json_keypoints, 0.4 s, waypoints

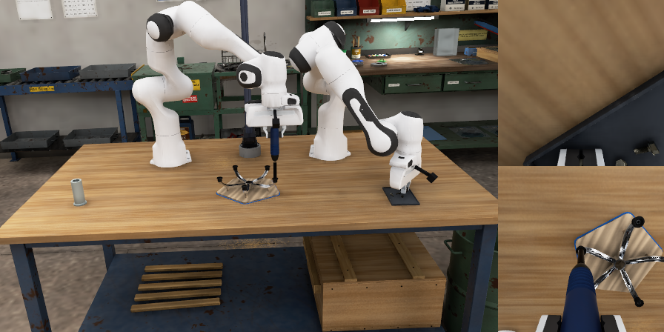R 457 91 995, 0 -1 -100, 0 -100 1, 31. L 493 562 775, 0 0 -100, 77 -64 0, 3. Camera 2078 5 1493, -93 -1 -36, 1 100 -4
{"right": {"points": [457.2, 92.2, 1114.6, 457.0, 116.9, 994.4, 457.0, 65.6, 994.8]}, "left": {"points": [492.3, 561.8, 895.0, 501.2, 554.5, 775.0, 483.8, 569.1, 775.0]}}

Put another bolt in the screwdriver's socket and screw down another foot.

{"right": {"points": [457.4, 88.5, 1130.3, 456.7, 98.3, 1010.3, 456.7, 78.1, 1010.4]}, "left": {"points": [493.0, 556.6, 915.4, 501.0, 549.3, 795.4, 485.4, 562.3, 795.3]}}
